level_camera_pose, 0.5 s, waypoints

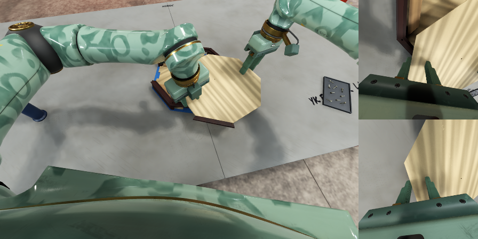R 247 409 398, -16 98 -10, -84 -19 -52, 36. L 36 409 267, 16 98 9, 83 -18 52, 36. Base. Camera 490, 0 90 43, 100 0 0
R562602350484598490416481448036 L509602317516598509583482552036 B500500500

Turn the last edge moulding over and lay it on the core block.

R560602349482598489417479448034 L510602318517598511583479552034 B520512434
